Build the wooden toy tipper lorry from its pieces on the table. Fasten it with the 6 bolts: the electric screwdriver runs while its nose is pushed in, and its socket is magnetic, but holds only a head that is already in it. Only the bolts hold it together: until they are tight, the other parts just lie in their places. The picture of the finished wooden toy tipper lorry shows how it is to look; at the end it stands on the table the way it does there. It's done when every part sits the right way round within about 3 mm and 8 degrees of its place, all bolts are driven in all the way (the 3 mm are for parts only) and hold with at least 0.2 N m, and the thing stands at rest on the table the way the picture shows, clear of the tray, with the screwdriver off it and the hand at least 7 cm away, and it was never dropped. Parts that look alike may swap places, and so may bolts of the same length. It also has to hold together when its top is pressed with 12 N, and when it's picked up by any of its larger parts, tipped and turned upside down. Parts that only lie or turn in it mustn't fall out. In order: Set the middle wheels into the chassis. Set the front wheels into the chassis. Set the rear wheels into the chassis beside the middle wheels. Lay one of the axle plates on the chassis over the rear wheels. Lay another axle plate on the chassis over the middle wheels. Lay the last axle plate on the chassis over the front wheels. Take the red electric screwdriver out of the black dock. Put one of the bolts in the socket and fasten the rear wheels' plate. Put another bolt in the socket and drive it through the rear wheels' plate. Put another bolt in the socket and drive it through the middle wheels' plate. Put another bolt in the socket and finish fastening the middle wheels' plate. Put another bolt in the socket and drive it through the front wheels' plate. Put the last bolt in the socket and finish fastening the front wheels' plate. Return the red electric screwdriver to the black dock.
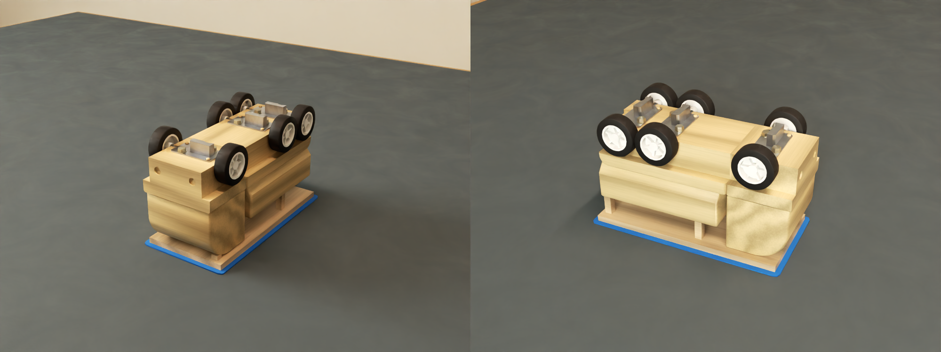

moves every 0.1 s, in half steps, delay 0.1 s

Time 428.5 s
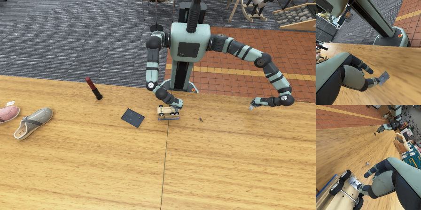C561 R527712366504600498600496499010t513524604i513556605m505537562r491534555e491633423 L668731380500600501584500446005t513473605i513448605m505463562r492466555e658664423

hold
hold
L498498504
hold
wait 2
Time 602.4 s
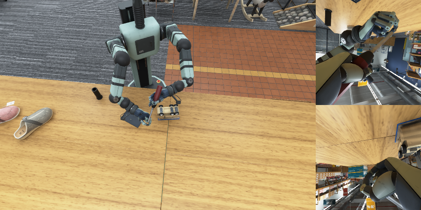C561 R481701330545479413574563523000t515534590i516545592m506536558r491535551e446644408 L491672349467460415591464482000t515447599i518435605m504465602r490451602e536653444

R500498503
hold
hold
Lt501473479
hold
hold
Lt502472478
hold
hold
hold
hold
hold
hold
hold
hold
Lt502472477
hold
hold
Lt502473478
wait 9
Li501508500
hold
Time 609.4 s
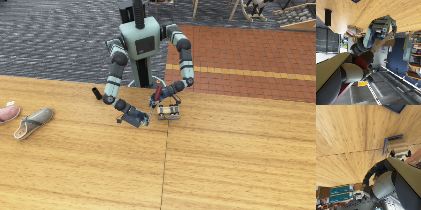C561 R481702330566504425549574547000t515533591i516544591m506536558r491535551e442644406 L491672349467460415591464482000t515448599i518434606m504465602r490451602e536653444

hold
Lt502473478
hold
Li500509500
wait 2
Li500510499
Rt500502498
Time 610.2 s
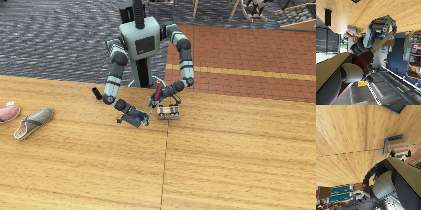C561 R481702330566504425549574547000t515533591i516544591m506536558r491535551e442644406 L491672349467460415591464482000t515447598i518433606m504465602r490451602e536653444

Lt502473479
Li500507500
Rt500502499
Lt502472478
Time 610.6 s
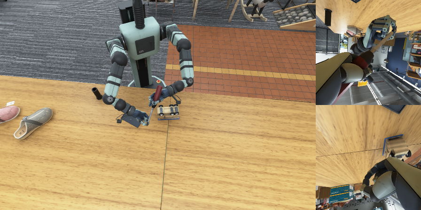C561 R481702330566504425549574547000t515533590i516544591m506536558r491535551e442644406 L491672349467460415591464482000t515448599i518435605m504465602r490451602e536653444

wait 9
Lt502472477
hold
Li500508500
Lt502473478
hold
Li500509499
hold
hold
Li500506500
hold
hold
Li500507500
Lt502473479
Ri500499499 Li500508500
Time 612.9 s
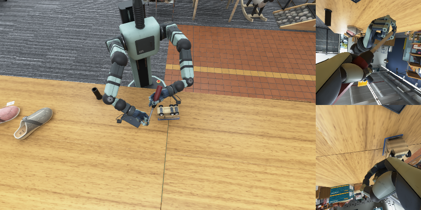C561 R481702330566504425549574547000t514533591i516544591m506536558r491535551e442644406 L491672349467460415591464482000t515447598i518435605m504465602r490451602e536653444

hold
Lt502472478
hold
hold
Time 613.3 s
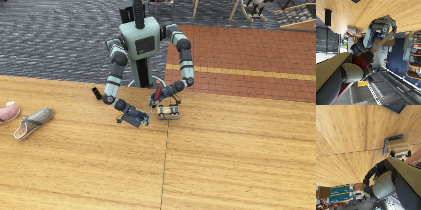C561 R481702330566504425549574547000t514534590i516545591m506536558r491535551e442644406 L491672349467460415591464482000t515448599i518434606m504465602r490451602e536653444

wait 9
Rt501502499
hold
hold
R501498504503500497500 Lt502472477
R501496507508498494500e477508491
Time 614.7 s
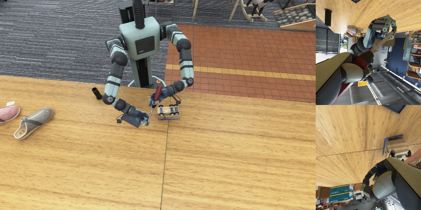C561 R481702330566504425549573547000t515534590i516544591m506536558r491535551e442644406 L491672349467460415591464482000t515448599i518434606m504465602r490451602e536653444

R502494509510496490500
R501492507511494488500e466512484 Lt502473478
R502494509514494489500
R502496509514496489500e466518484
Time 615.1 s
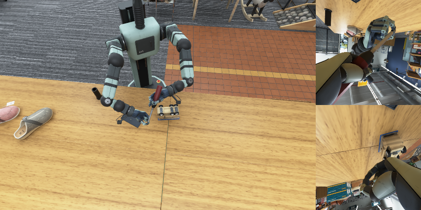C561 R482701331569505428552565555000t515534590i516544591m506536558r491535551e437645404 L491672349467460415591464482000t515447598i518434606m504465602r490451602e536653444

R503498507512496490500
R503492507511496488500t500502499
R502494509508496491500e474512490
R501494507
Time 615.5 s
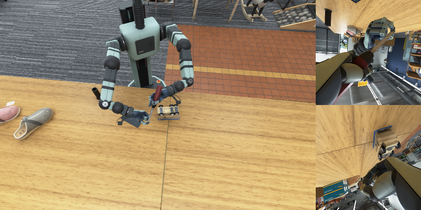C561 R482700332571506430556555562000t515534590i516545591m506536558r491535551e432648402 L491672349467460415591464482000t515447598i518434606m504465602r490451602e536653444

R501494507
R505496509
Lt502473479
R502498506
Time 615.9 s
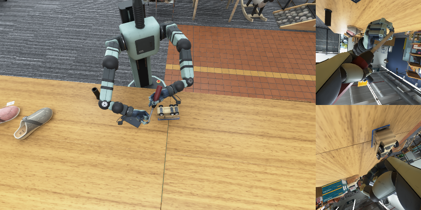C561 R482700333572506431556554563000t515534590i516545591m506536558r491535551e430647402 L491672349467460415591464482000t515447598i518434606m504465602r490451602e536653444

R502498506
R502500506 Lt502472478
R502500506494502505500
R502498506482504512500
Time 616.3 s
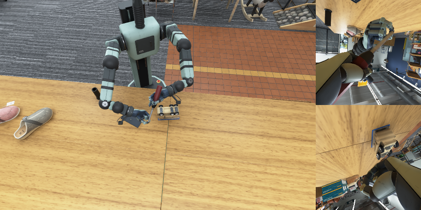C561 R483700333572506431556555562000t515534590i516545591m506536558r491535551e430647402 L491672349467460415591464482000t515448599i518434606m504465602r490451602e536653444

R501496504472506520500
R501494504469508522500 L501496504
R500494503475506517500
hold
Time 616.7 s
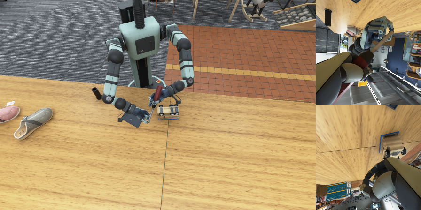C561 R483700333568501427550573547000t515533591i516545591m506536558r491535551e438640406 L491672349467460415591464482000t515448599i518434606m504465602r490451602e536653444

hold
R497498503
R498498501
R498500501i500498500
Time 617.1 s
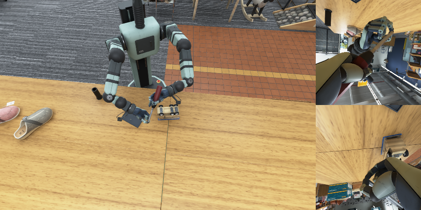C561 R482699333568501426548575545000t515533591i516545591m506536558r491535551e440639408 L491672349467460415591464482000t515448599i518434606m504465602r490451602e536653444

R499504498
R496504495
R495506494t500503499 Lm501509495
R497508493i500498499
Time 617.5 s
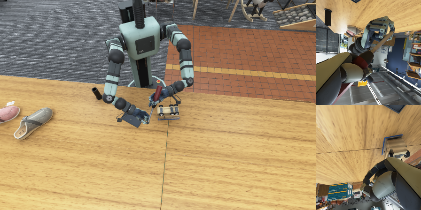C561 R482700332568501426549575545000t515535590i516544592m506536558r491535551e439640407 L491672349467460415591464482000t515448599i518434606m504465602r490451602e536653444

R496508495
hold
R500498503
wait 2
Lt502472477
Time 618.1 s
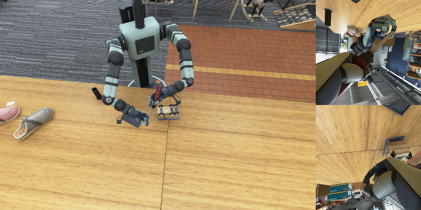C561 R481702330568501426549575545000t515535590i516544592m506536558r491535551e438642405 L491672349467460415591464482000t515447599i518434606m504465602r490451602e536653444

hold
hold
Lt502473478
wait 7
Lt502473479
hold
hold
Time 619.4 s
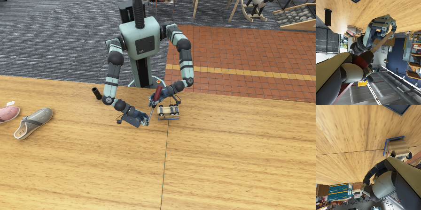C561 R481702330568501426549575545000t515535590i516544592m506536558r491535551e438642405 L491672349467460415591464482000t515447599i518434606m504465602r490451602e536653444

Lt502472478
hold
hold
hold
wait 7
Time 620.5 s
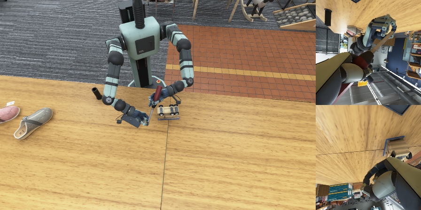C561 R481702330568501426549575545000t515535590i516544592m506536558r491535551e438642405 L491672349467460415591464482000t515448599i518434606m504465602r490451602e536653444

hold
hold
hold
hold
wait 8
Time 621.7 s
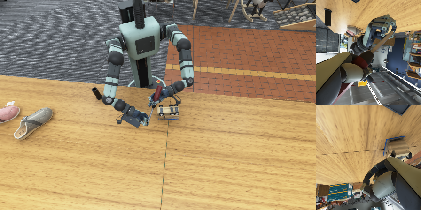C561 R481702330568501426549575545000t515535590i516544592m506536558r491535551e438642405 L491672349467460415591464482000t515448599i518434606m504465602r490451602e536653444

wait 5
Lt502472477
hold
hold
R495504507501500504500 L506494508504500499500t502473478
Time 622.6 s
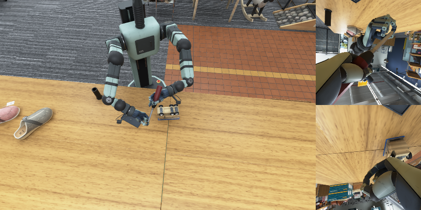C561 R481702330568501426549575545000t515535590i516544592m506536558r491535551e438642405 L491672349467460415591464482000t515447598i518434606m504465602r490451602e536653444

R482514510504500515500 L520488518512500496500
R474522519508500529500t500501499 L539486522522498492500
R474522531513498544500t500499500i500501500m500500502r500500501 L558490520537494488500
R476522540516494551500t500496500i500504500m500500504r500499503 L569500516547490485500
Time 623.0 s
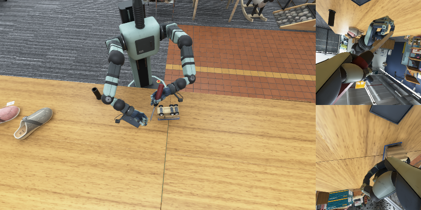C561 R477706332567511426540578548000t515535590i516544592m506536558r491535551e440641407 L495671351466468411590463479000t515447598i518434606m504465602r490451602e538647447

R477524542519492555500t500495500i499505500r500499504 L574506512550488485500
R476524540519488555500 L572514509549486484500
R476524540519486552500 L572518506549484484500
R474526541520484553500i500501500 L572520506546484483500t502473479
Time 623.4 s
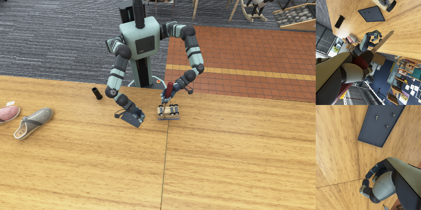C561 R472712340560544434505581559000t515530590i515548592m506536562r491534555e449638412 L511674353473504404588462474000t515447598i518434606m504465602r490451602e541636453

R476526540522482552500 L569524508544484485500
R478526539522480549500 L560528508538486487500
R476528537524478548500e500522490 L542530507528488490500t502472478
R476526537525476547500 L523532507516492492500
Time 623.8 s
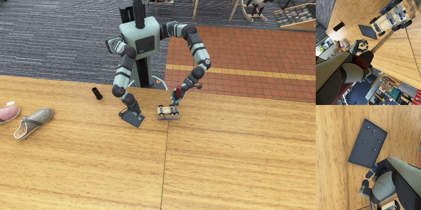C561 R466719349545574450468566568000t515530590i515549592m506536562r491534556e455641414 L526681354486537408587461471000t515448599i518434606m504465602r490451602e543637453

R475524539527476543500 L508528506
R476528540528474541500 L499520506
R476532540528472541500 L498510504503500500500
R476530537530472540500
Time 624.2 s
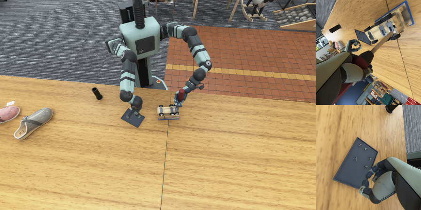C561 R461725357524593474438536569001t515530590i515549592m506536562r491534556e454648411 L530687355491544410587460471000t515448599i518434606m504465602r490451602e544639453

R475530539533472538500
R477530532530476530500
R485530523520486518500
R493524513506494508500
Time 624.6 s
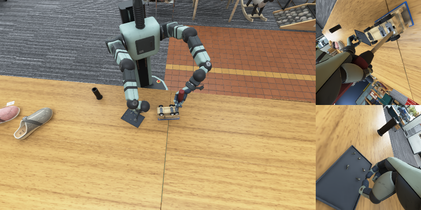C561 R455732365501600498419502559001t515530590i515549592m506536562r491534556e450658405 L530688355491545411587460471000t515448599i518434606m504465602r490451602e544640452

R496512508
hold
R498498504500500500500
hold
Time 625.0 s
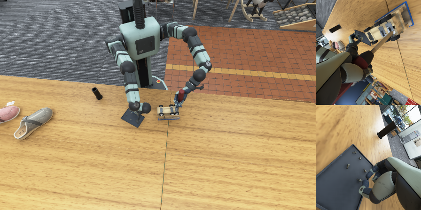C561 R454736366497600501418497557001t515530590i515549592m506536562r491534556e451661405 L530688355491544411587460471000t515448599i518434606m504465602r490451602e544640452

hold
hold
hold
hold
hold
hold
hold
hold
hold
Lt502472477
hold
hold
Lt502473478
hold
hold
hold
hold
hold
hold
hold
Lt502473479
hold
hold
Lt502472478
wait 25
Lt502472477
hold
L497502505
L495506504t502473478
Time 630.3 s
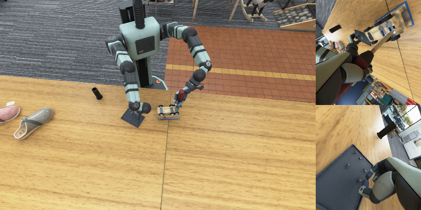C561 R454736366497600501418497557001t515530590i515549592m506536562r491534556e451661405 L530688355491544411587460471000t515447598i518434606m504465602r490451602e544640452

L494506502
hold
hold
hold
hold
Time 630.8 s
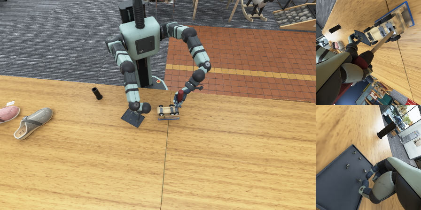C561 R454736366497600501418497557001t515530590i515549592m506536562r491534556e451661405 L529688355491545411587460471000t515447598i518434606m504465602r490451602e543640452

hold
hold
hold
Lt502473479
hold
Lm501510495
hold
Lt503472478
Lm501510494
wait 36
Lm501510494
L497502500
L496502495
L496502495
L496502498t503472477
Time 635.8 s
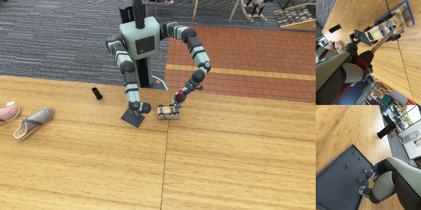C561 R454736366497600501418497557001t515530590i515549592m506536562r491534556e451661405 L529688354491545411587460471000t515448599i518435606m504465602r490451602e543641451

L496500498
hold
L497496503t502473478
hold
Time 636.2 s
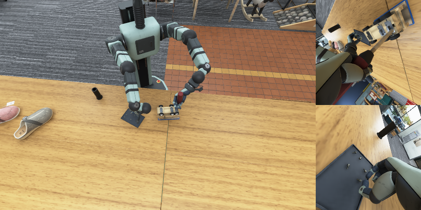C561 R454736366497600501418497557001t515530590i515549592m506536562r491534556e451661405 L529689353491545411587461471000t516447598i518435606m504465602r490451602e543643451

L498496507
L500496510
L502496512
L502498512t501473479
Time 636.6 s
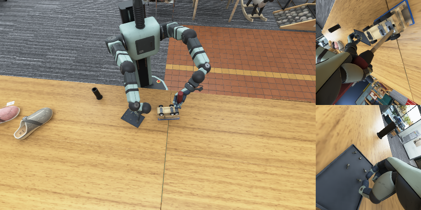C561 R454736366497600501418497557001t515530590i515549592m506536562r491534556e451661405 L529689353490545411587460471000t516447598i518435606m504465602r490451602e543642451

hold
hold
Lt502472478
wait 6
Lt502472477
hold
hold
Lt502473479
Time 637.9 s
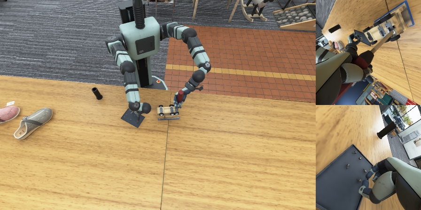C561 R454736366497600501418497557001t515530590i515549592m506536562r491534556e451661405 L529689354491544411587460471000t515447598i518435606m504465602r490451602e543641452

hold
hold
Lt502472478
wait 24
Lt503472477
hold
hold
hold
hold
hold
hold
hold
Lt502473479
hold
L498502504
L498508504t502472478
L498510504
L499512506500500500500
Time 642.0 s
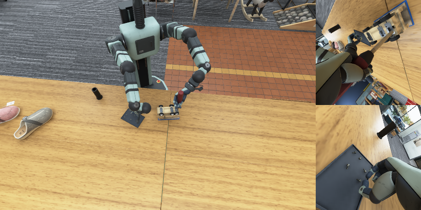C561 R454736366497600501418497557001t515530590i515549592m506536562r491534556e451661405 L529690354490544411587460471000t515448599i518435606m504465602r490451602e543641452

hold
R500500503
L500508503
hold
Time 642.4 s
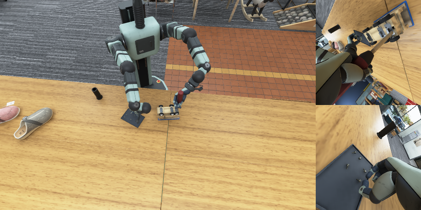C561 R454736366497600501418497557001t515530590i515549592m506536562r491534556e451661405 L529690354490544411587460471000t515448599i518435606m504465602r490451602e543641451

L500508503t503472477
hold
hold
Lt502473478
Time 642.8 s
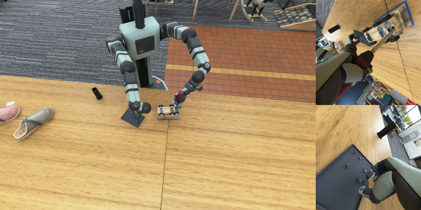C561 R454736366497600501418497557001t515530590i515549592m506536562r491534556e451661405 L529690354490544411587460471000t515447598i518435606m504465602r490451602e543641451

hold
hold
hold
R497504500500494500500 L500508503
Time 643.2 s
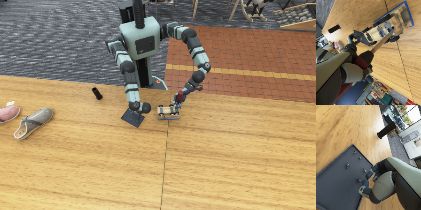C561 R454736366497600501418497557001t515530590i515549592m506536562r491534556e451661405 L529690354490544411587460471000t515447598i518435606m504465602r490451602e543641451

R495516497500484500500
R493524495500480500500
R496524498499486498500
R496518501 L498508504
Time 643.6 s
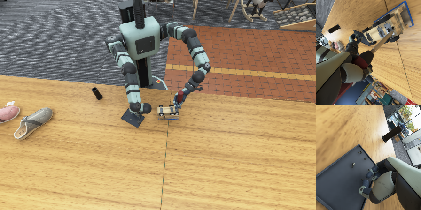C561 R454739365497600501412497548001t515530590i515549592m506536562r491534556e452665405 L529690354490544411587460471000t515447598i518435606m504465602r490451602e543641451

R497508503500498500500
hold
L500508503
Rt500501501 Lt503473479
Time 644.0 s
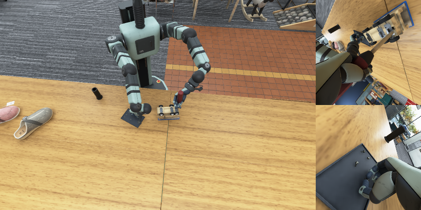C561 R453741365498600501411497546000t515530590i515549591m506536562r491534556e452667405 L529690355491544411587460471000t515447598i518435606m504466602r490451602e543641451

hold
L500508503
R498502504
Rt500501501i500499501
